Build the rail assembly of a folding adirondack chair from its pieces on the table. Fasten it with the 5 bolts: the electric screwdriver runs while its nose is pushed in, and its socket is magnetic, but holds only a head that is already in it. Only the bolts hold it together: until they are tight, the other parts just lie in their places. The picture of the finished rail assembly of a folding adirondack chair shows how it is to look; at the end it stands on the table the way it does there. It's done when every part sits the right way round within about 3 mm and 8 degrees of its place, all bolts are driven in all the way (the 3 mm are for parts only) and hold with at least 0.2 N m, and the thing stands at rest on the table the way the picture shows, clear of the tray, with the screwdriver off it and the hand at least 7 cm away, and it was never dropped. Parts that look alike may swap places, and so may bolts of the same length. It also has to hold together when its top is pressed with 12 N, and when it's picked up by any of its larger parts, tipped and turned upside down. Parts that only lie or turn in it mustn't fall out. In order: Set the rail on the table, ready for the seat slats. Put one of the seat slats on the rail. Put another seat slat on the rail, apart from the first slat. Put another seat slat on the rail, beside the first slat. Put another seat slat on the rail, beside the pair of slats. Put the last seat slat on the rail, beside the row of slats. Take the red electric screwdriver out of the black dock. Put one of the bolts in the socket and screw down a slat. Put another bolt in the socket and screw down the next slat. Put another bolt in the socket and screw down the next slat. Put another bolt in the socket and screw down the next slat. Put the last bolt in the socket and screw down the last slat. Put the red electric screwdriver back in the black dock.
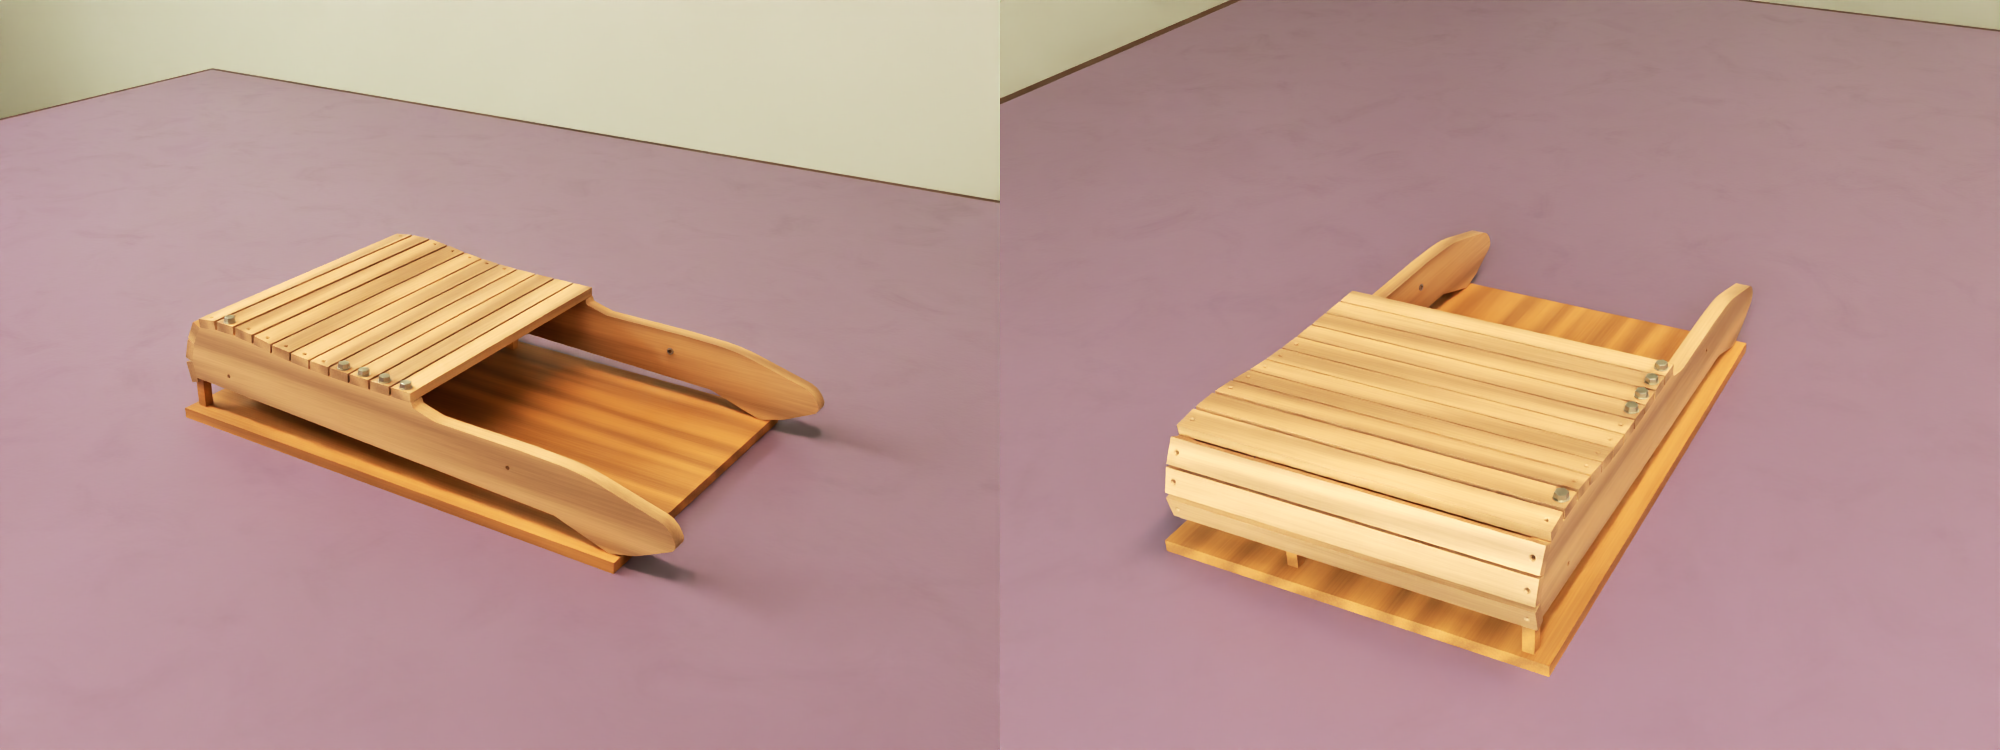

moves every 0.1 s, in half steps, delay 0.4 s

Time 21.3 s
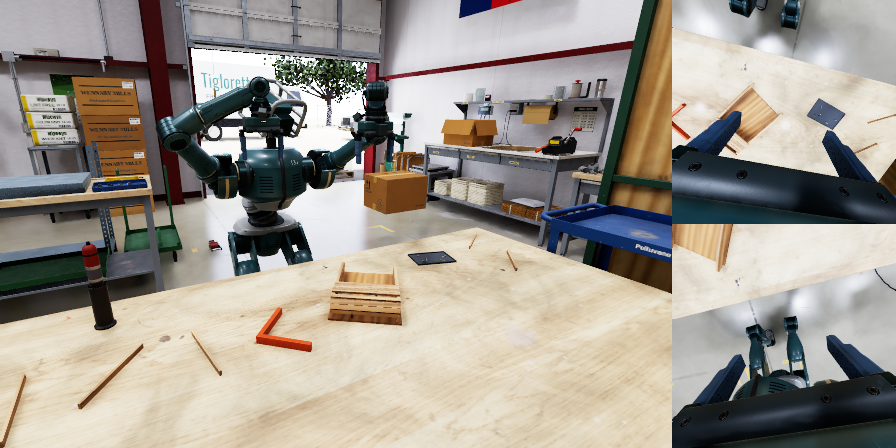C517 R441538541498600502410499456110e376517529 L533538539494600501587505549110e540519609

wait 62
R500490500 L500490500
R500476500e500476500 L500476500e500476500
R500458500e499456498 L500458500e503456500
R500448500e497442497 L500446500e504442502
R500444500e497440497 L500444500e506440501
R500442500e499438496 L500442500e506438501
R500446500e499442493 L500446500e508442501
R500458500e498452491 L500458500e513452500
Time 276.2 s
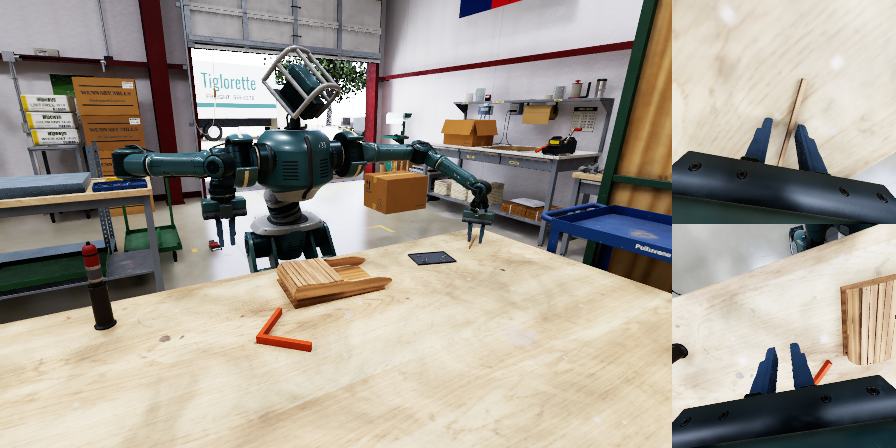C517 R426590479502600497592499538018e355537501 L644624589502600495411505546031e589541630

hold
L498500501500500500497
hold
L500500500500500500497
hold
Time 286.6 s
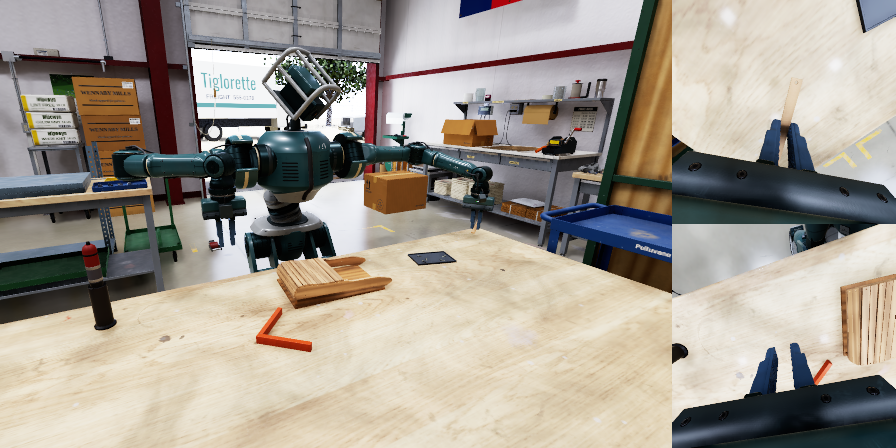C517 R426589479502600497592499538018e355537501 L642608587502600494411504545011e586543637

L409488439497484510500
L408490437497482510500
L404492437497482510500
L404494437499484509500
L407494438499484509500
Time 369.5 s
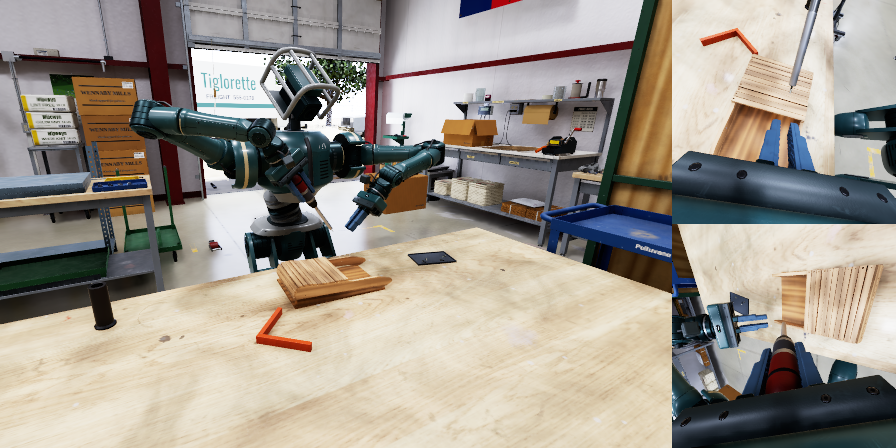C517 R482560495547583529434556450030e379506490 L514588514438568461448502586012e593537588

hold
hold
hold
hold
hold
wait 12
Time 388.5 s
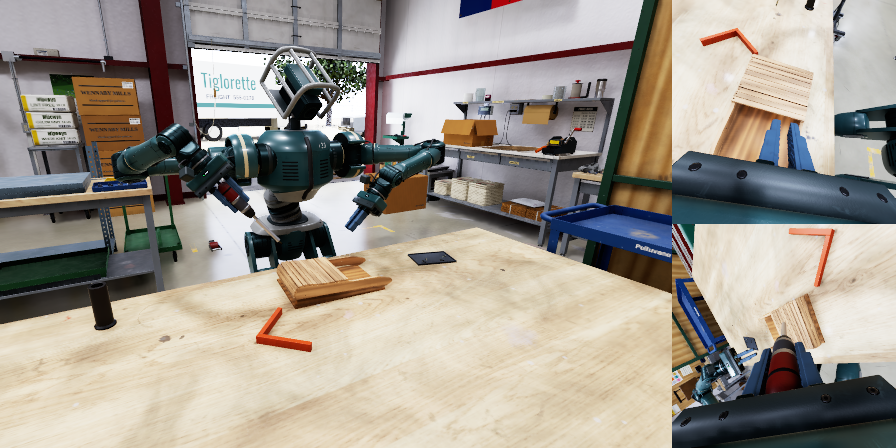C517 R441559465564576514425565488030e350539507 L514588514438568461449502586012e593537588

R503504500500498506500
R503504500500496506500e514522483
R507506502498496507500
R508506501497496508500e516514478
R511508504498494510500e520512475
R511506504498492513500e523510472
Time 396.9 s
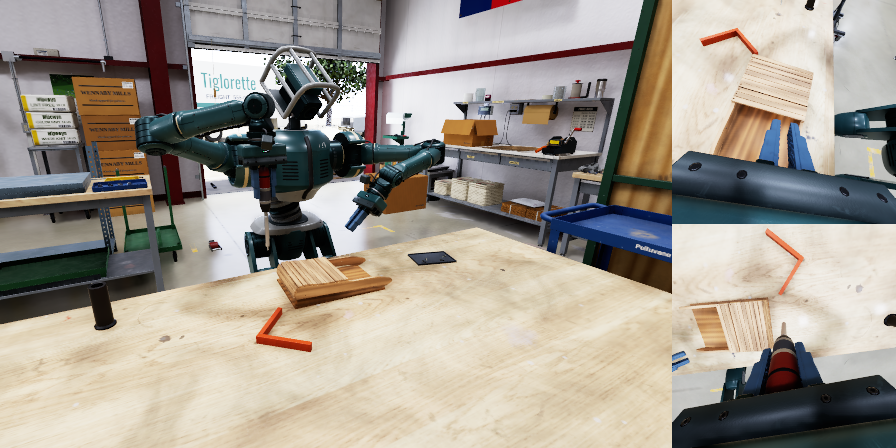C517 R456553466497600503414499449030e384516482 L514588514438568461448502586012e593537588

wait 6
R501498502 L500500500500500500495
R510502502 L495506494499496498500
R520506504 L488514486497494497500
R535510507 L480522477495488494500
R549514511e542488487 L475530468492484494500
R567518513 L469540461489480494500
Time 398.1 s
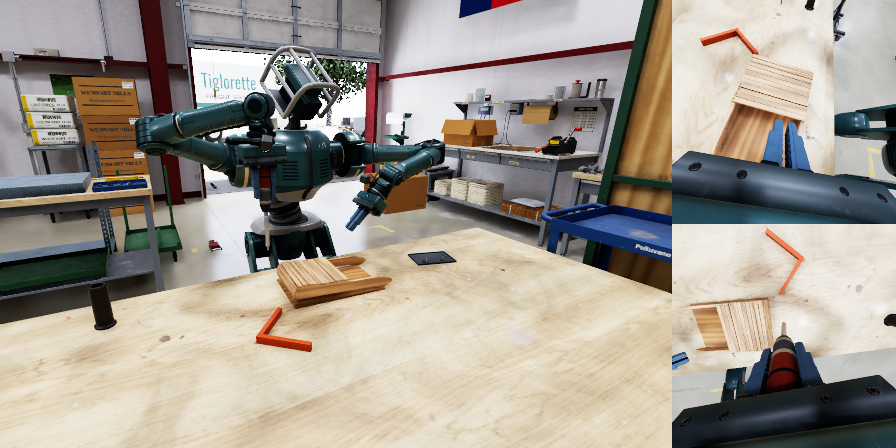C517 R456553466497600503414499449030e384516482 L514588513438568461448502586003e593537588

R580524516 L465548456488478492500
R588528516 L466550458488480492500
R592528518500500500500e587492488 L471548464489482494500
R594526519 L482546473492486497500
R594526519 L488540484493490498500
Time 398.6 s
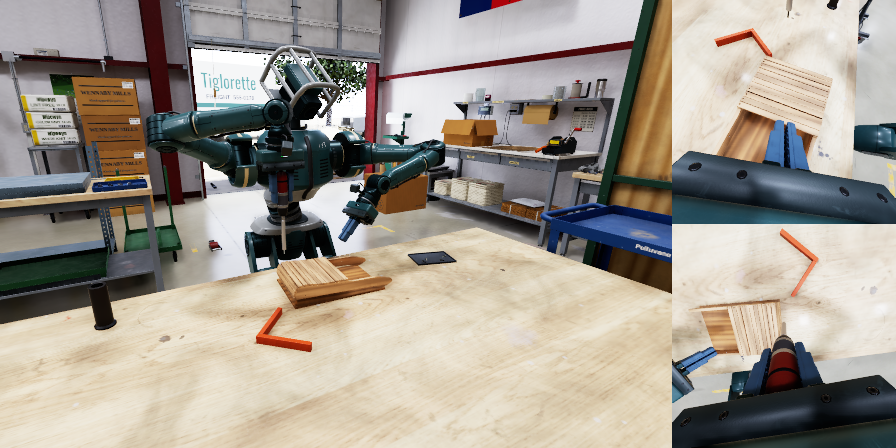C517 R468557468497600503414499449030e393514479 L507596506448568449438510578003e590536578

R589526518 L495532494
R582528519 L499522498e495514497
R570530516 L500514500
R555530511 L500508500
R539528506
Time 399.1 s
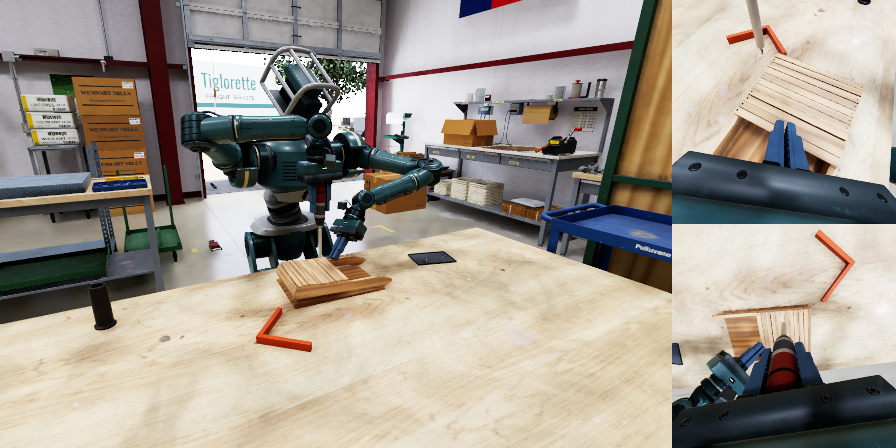C517 R493565473497600503414499449030e415513476 L501608500457566438430519569003e585551567

R524524503
R511516501
R503510500
hold
hold
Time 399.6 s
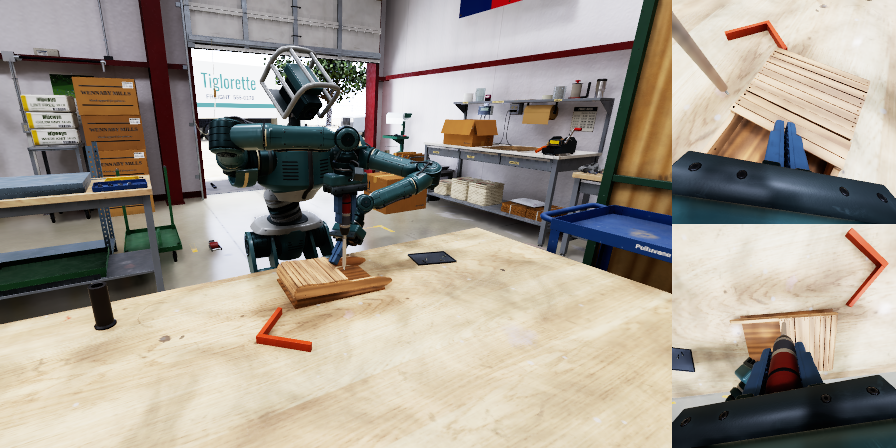C517 R508573476497600503414499449030e432516476 L501611500458566438430519569003e584554567

hold
hold
hold
hold
hold
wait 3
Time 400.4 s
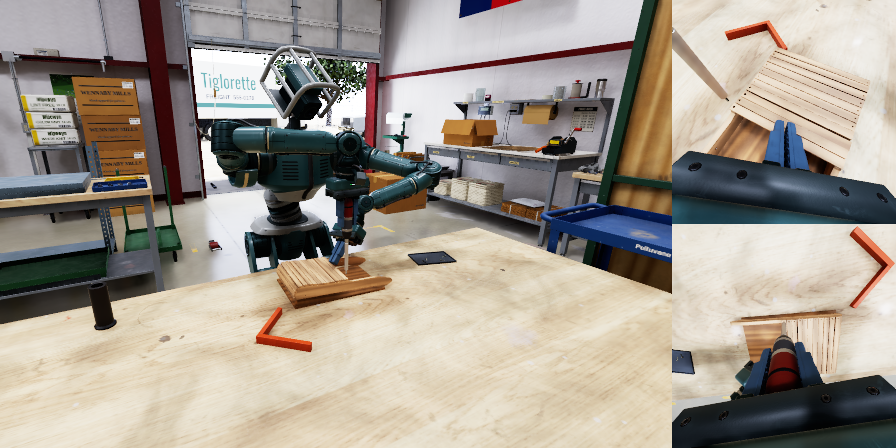C517 R508575476497600503414499449030e433518476 L501611500458566438430519568003e584554567

hold
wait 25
R500504500
R500512503
R498516504
R498510504
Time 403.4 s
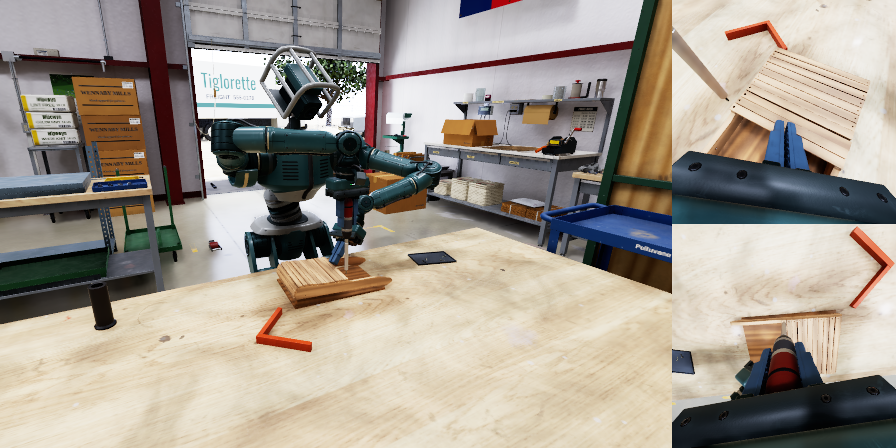C517 R508575476497600503414499449030e433518476 L501611500458566438430519568003e584554567

hold
hold
hold
hold
hold
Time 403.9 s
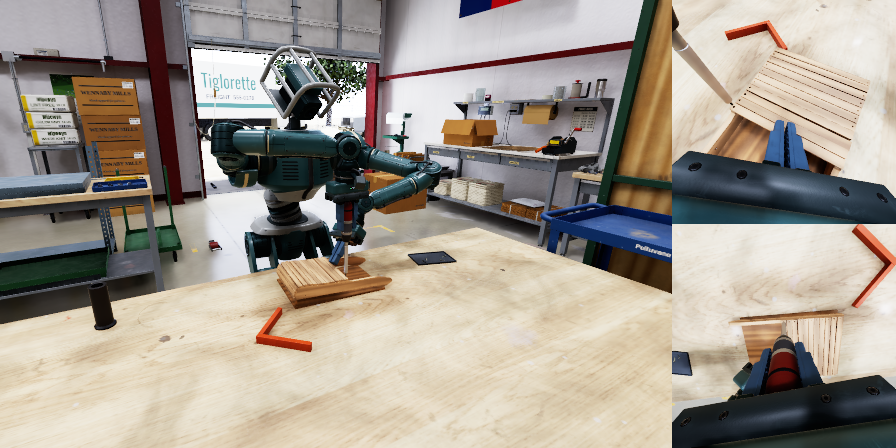C517 R508578477497600503414499449030e433519476 L501611500458566438430519568003e584554567

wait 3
R500500500
R500502500
R500506500
R500508500
R502508499
R503506500
R501506502
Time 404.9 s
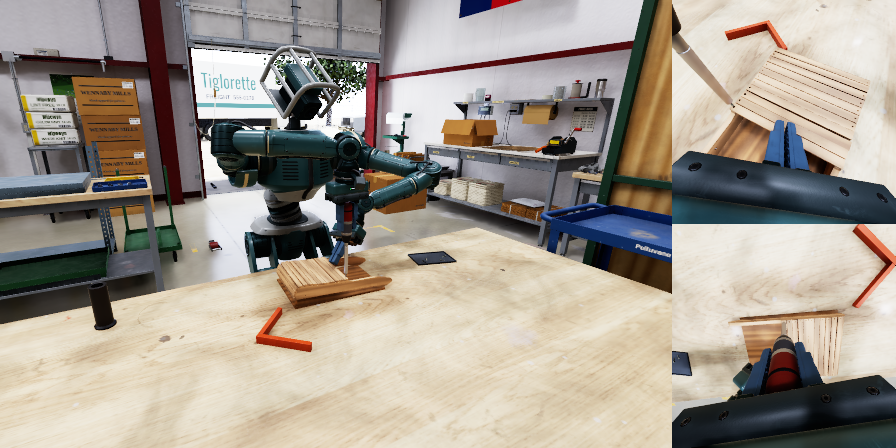C517 R508578477497600503414499449030e433519475 L501611500458566438430519568003e584554567

R498506501
R500506500
R500504500
R500498500
hold
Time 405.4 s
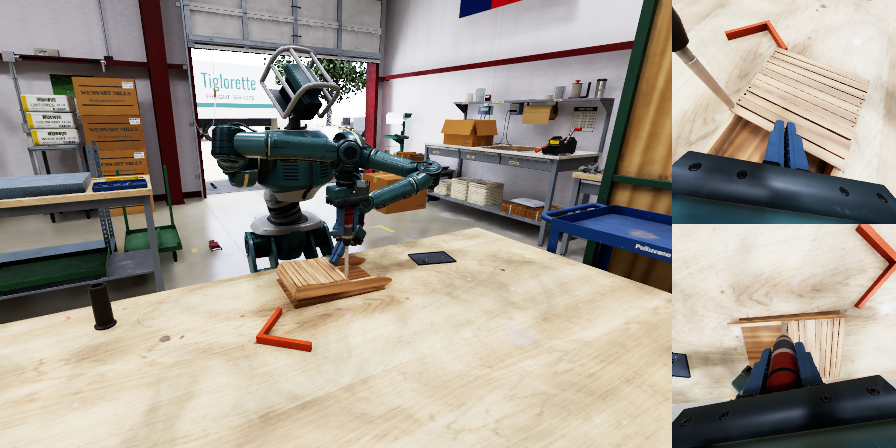C517 R509580477497600503414499449030e434520475 L501611500458566438430519568003e584554567

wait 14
R500500500
R498500501
R497500503
hold
hold
hold
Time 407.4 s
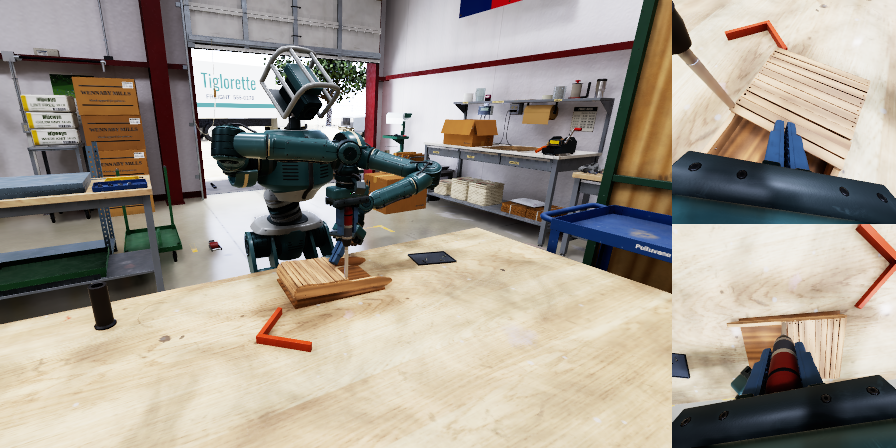C517 R508581476497600503414499449030e434521475 L501611500458566438430519568003e584554567

R500498500
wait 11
L500502500
L500504500
L501506502
L501508502
L501508502
L501508502
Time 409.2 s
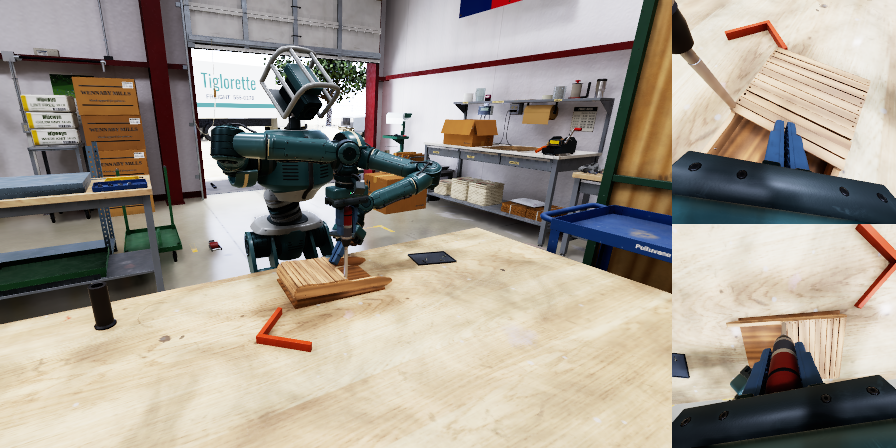C517 R508581477497600503414499449030e433521475 L501611500458566438430519568003e584554567

L501508502
hold
hold
hold
hold
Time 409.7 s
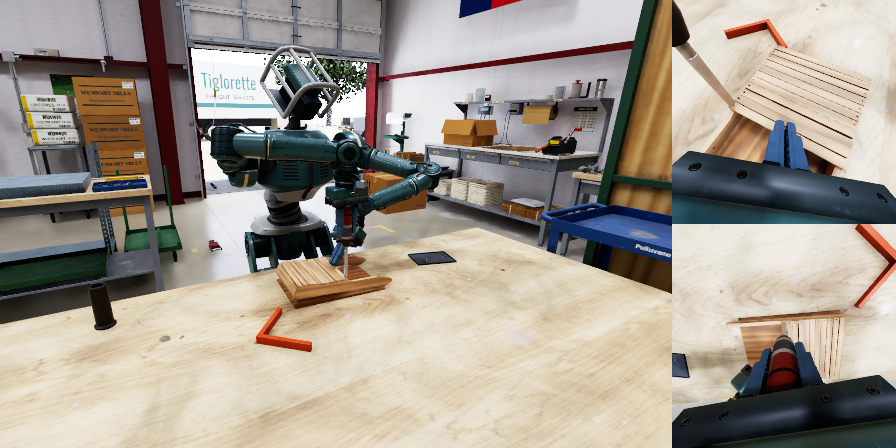C517 R508581477497600503414499449030e433520475 L501612500457566438430519568003e584555568

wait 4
Le492588539
hold
R503506500
R500514500
R500522500
R500522500
hold
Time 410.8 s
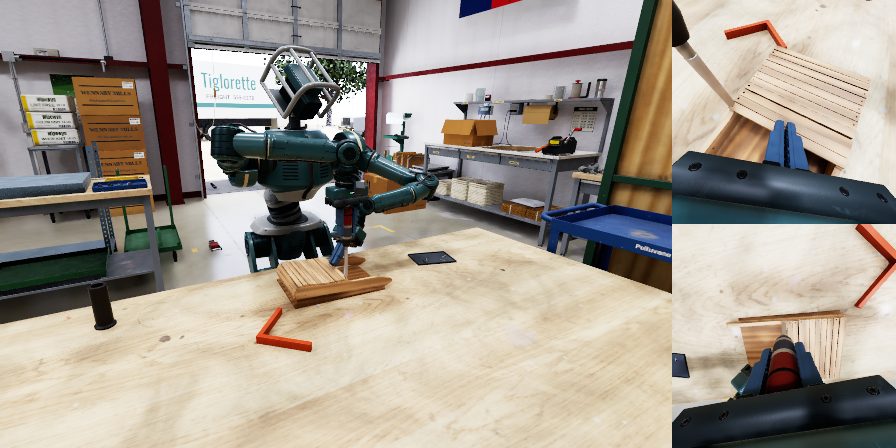C517 R508581477497600503414499449030e433520475 L501612500457565438430519569003e584566573

R502516499
L501510502
hold
R500514500 L501508502
hold
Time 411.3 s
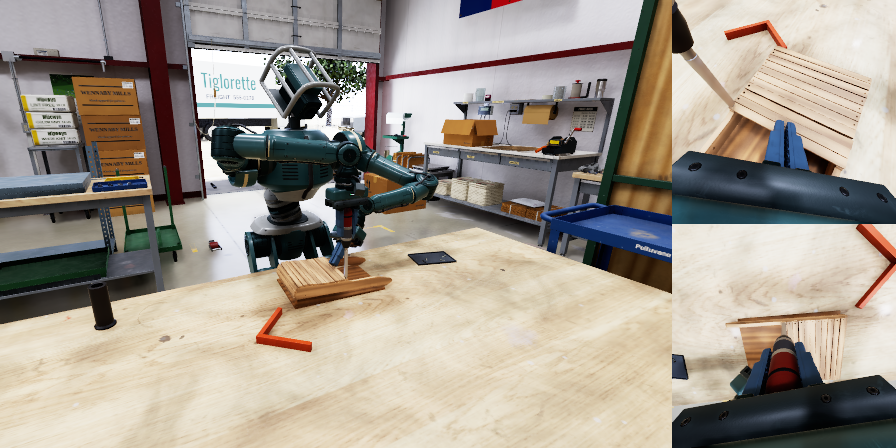C517 R508582477497600502414499449030e434521475 L501612500457565438430519568003e584566573

hold
R500514500
hold
R499516498
hold
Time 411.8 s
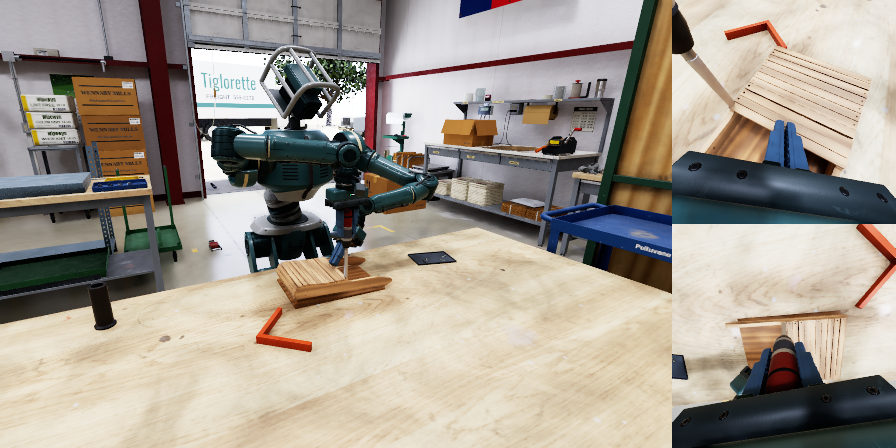C517 R508582477497600502414498449030e434521475 L501612500457565437430519568003e584566573

hold
hold
hold
hold
R502516499
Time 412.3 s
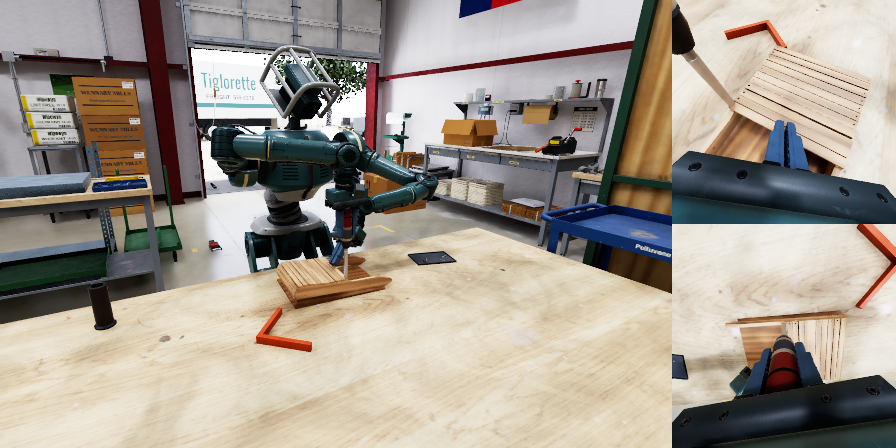C517 R508582477497600502414499449030e433521475 L501612500457565438430519568003e584566573

hold
hold
hold
hold
R500516500
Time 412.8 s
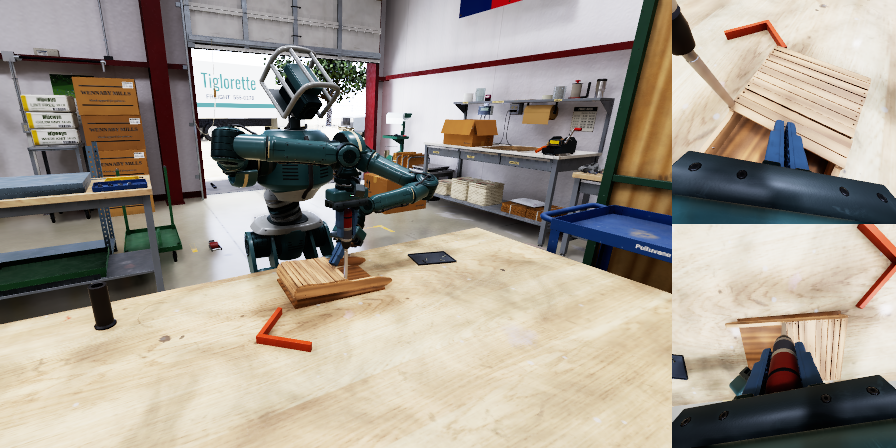C517 R508583477497600502414499449030e433521475 L501612500457565438430519568003e584566573

hold
hold
hold
hold
hold
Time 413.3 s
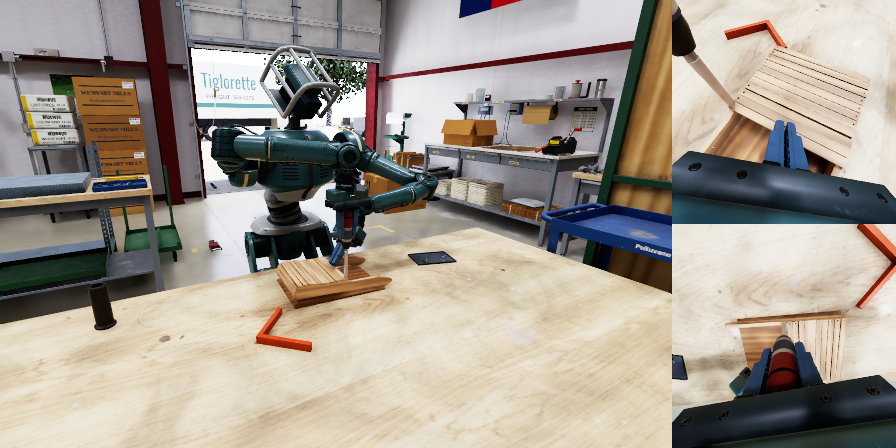C517 R508583477497600502414498449030e434522475 L501612500457565438430519568003e584566573

R500516500
hold
hold
hold
R499516498
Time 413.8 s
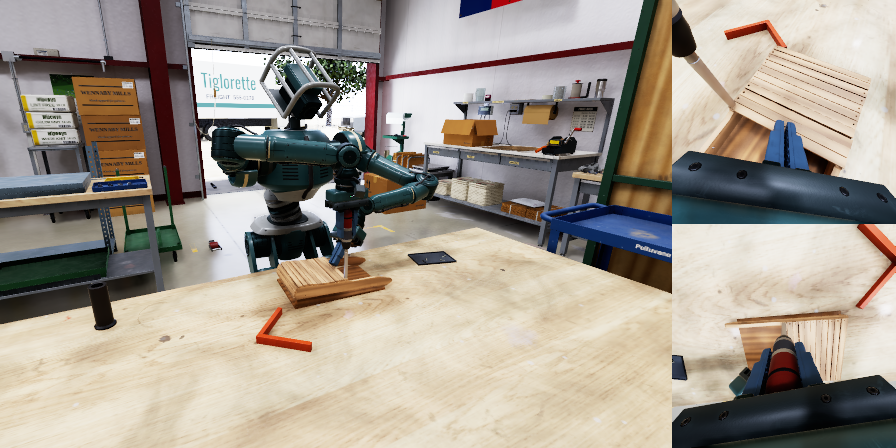C517 R508583477497600502414498449030e434522475 L501612500457565438430519568003e584566573

hold
R500516500
hold
hold
hold
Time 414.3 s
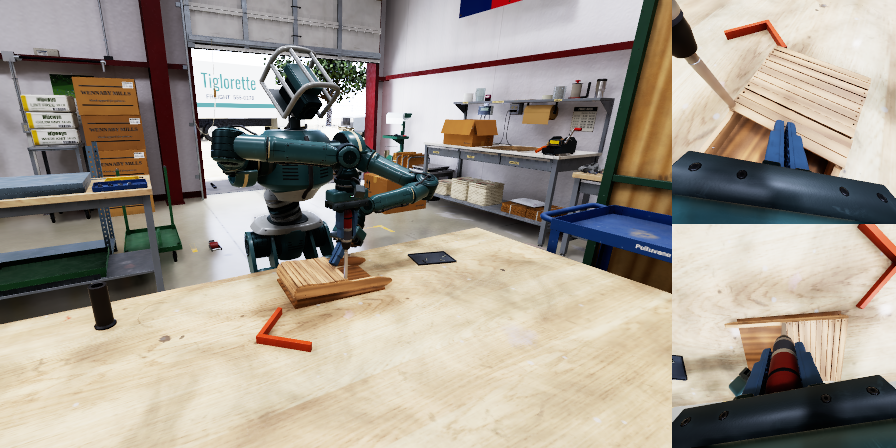C517 R508583477497600502414499449030e434522475 L501612500457565438430519568003e584566573

hold
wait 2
Re498606483
hold
R499514496
R500510497
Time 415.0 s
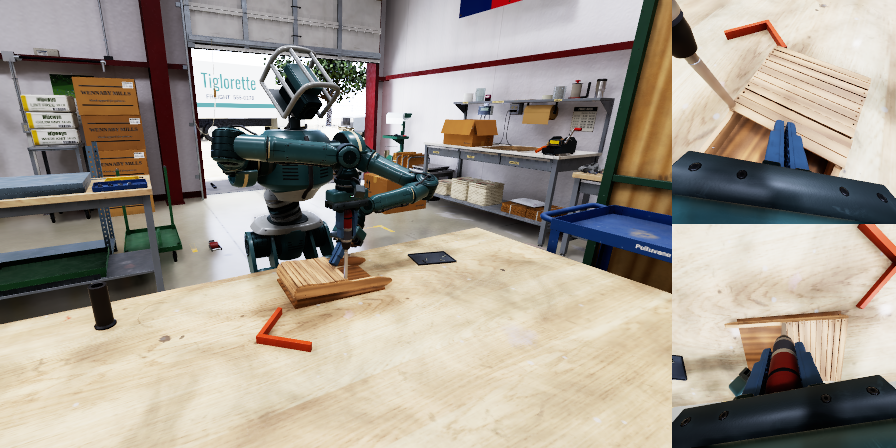C517 R508583477497600502414499449030e434522475 L501612500457565438430519568003e584566573

R500502500
R500494500
R500488500
R500480500
R500468500
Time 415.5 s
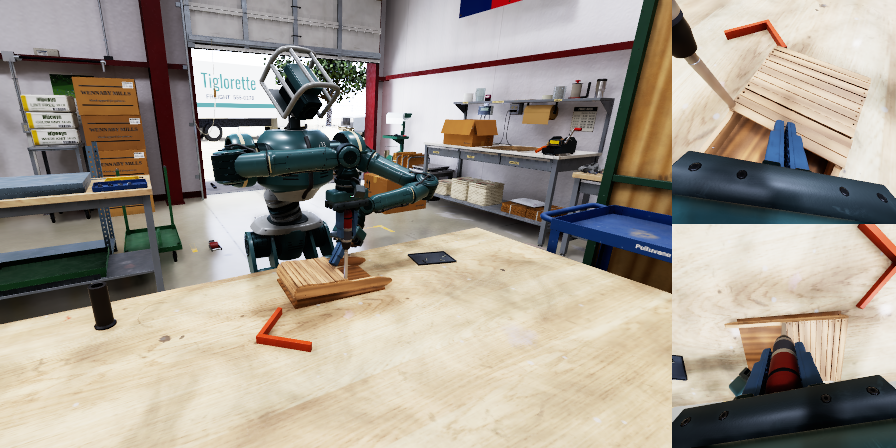C517 R508583477497600502414499449030e434534473 L501612500457565438430519568003e584566573

R500466500
R502474499
R502482499
R500492500 L502510499
hold
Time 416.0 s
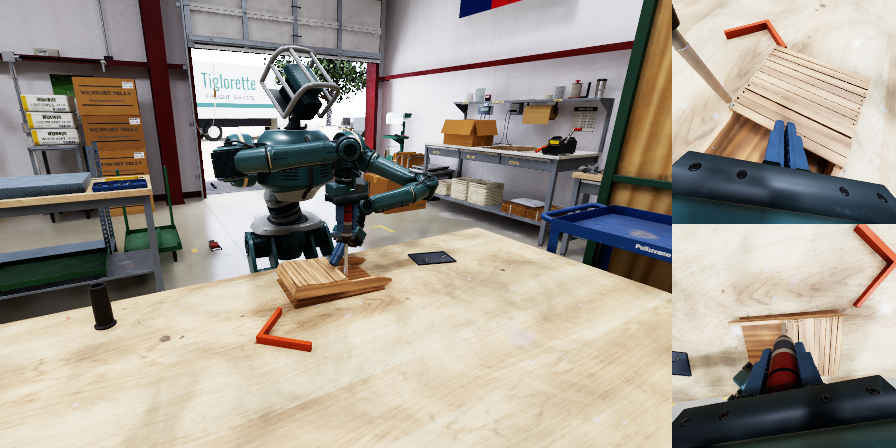C517 R508578477497600503414499449030e434532473 L501612500457566438430519569003e584566573

hold
hold
hold
hold
L502508499
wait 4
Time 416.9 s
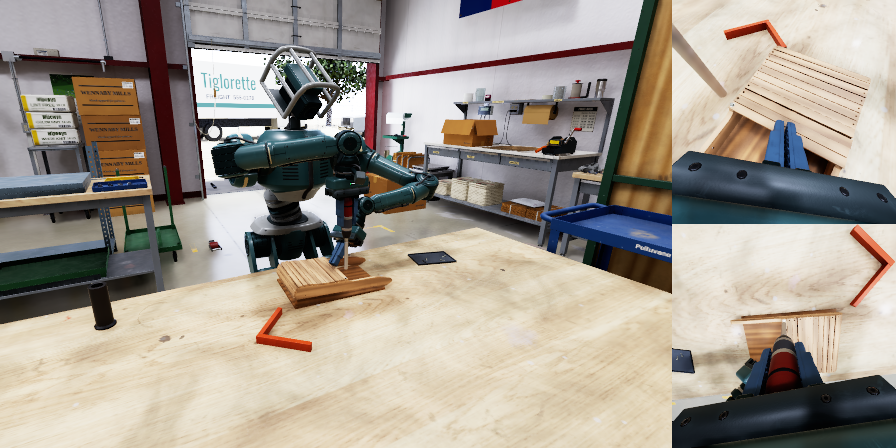C517 R508575477497600503414499449030e434530473 L501612500457566438430519569003e584566573

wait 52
R497498500 L502506499
R494496502502506496500 L502500499
R488492508505514493500 L504490502503498500500
R478488514509524489500 L511478506504494502500
R470484521514534485500 L520468511510488505508
R461480526517544480500 L534464518519480510500
R454476529523550478500 L549466526526470515500
R448474535526554478500 L565474536533460519500e528464550
R445474534530554479500 L578484541538452520500
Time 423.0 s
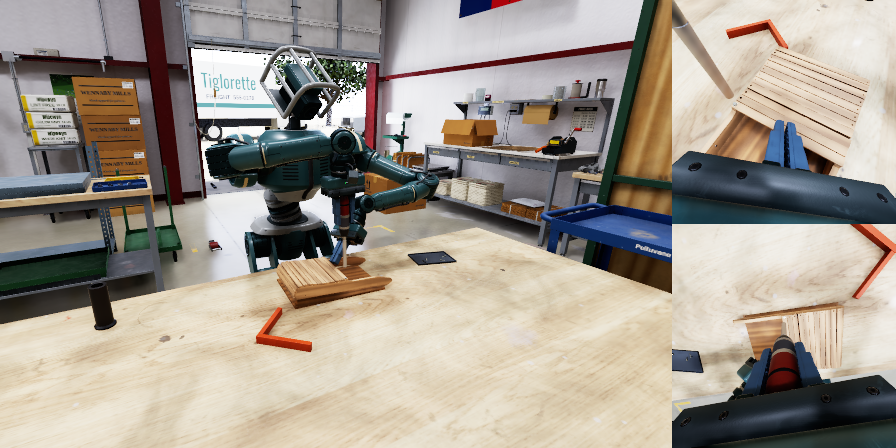C517 R506574478502600506410504457030e429531472 L502610500458567438428517568003e584565573

R447472533534554481500e398512514 L588490543540446521500
R451472532537552481500 L590494546542444521500
R457476530534546484500 L592498548541442520500
R464484526529536488500 L593500549540440518500
R475490519522528492500 L591500550537438515500
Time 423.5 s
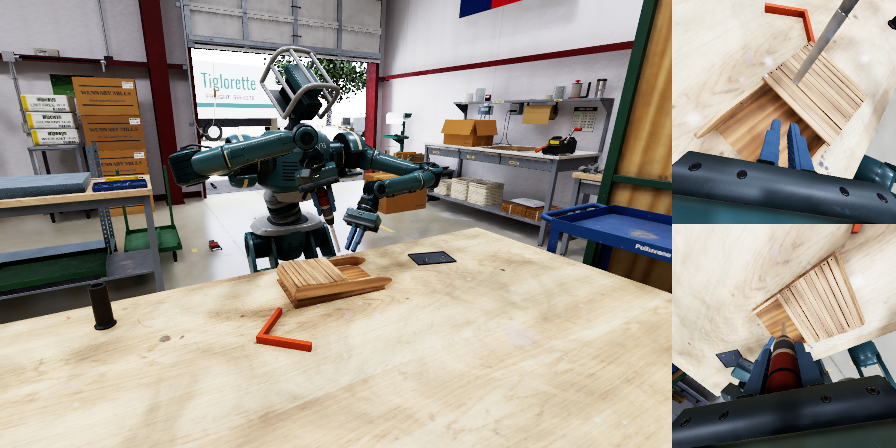C517 R493568487527594519404527503030e406535471 L516602508466576444411492544011e590557584

R485496516516520494500 L590500549536436514500
R494500508510510496500 L590502549536436511500e500474555
R500502503 L592502548535434510500
L592504548532434507500
R501500502500500500500 L592506548529434506500
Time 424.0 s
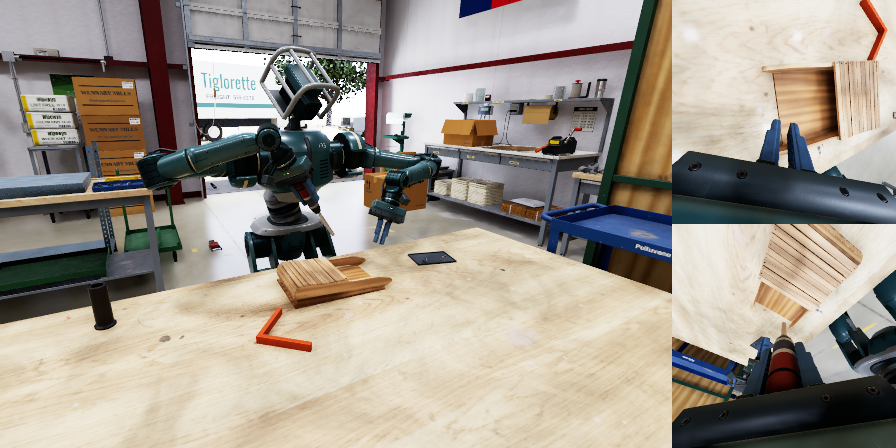C517 R483564494547583529416532544030e385538477 L536601520476587457405470492011e594551603

L592506548528432505500
L592508548528432502500
L590510549526430499500
L590512549523432496500
L587516549522434494500
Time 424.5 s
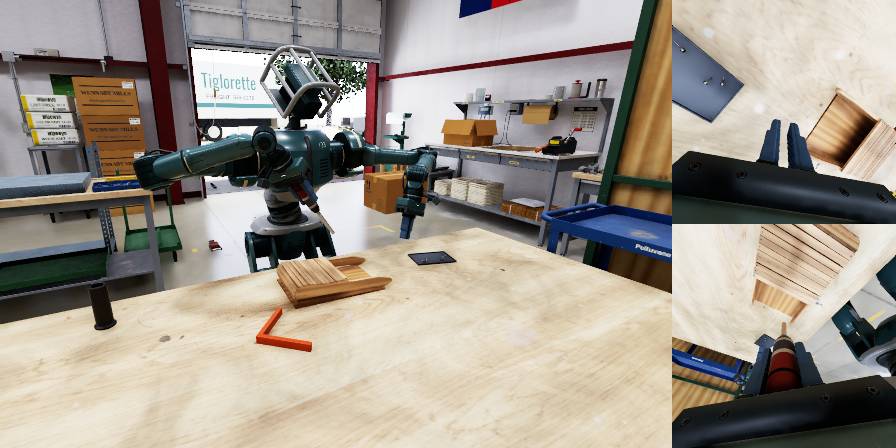C517 R482564496551580531420531552030e382539478 L561600533488596476436475428011e593546617

L581524544522438494500
L568536536516446494500
L553544528512458495500
L537548521509470495500
L523550512505482496500
